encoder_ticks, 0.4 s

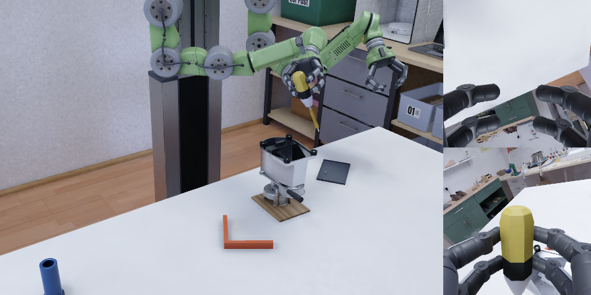R joints -53 2 73 36 -28 -136 -126, 527 1 1127, 63 -72 -28, -77 -54 -34, 26, tips 19 -21 146, 18 21 145, -18 21 146, -18 -21 146. L joints 44 2 38 97 87 -133 -101, 523 419 1039, 68 -17 -71, 49 83 27, 34, tips 18 25 131, 18 -25 130, -18 -25 131, -18 25 131. Torso joints 710. Base. Camera 1478 -949 1597, -73 51 -45, 57 82 1
1446,2071,2881,2462,1733,502,610,26,19,-21,146,18,21,145,-18,21,146,-18,-21,146,2553,2072,2477,3153,3043,532,904,34,18,25,131,18,-25,130,-18,-25,131,-18,25,131,710,0,0,2048

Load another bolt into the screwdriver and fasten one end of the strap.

1410,1949,2945,2463,1558,597,365,11,19,12,129,19,-23,118,-17,-25,116,-17,24,118,2553,2072,2476,3153,3042,533,903,34,18,25,131,18,-25,130,-18,-25,131,-18,25,131,710,0,0,2048
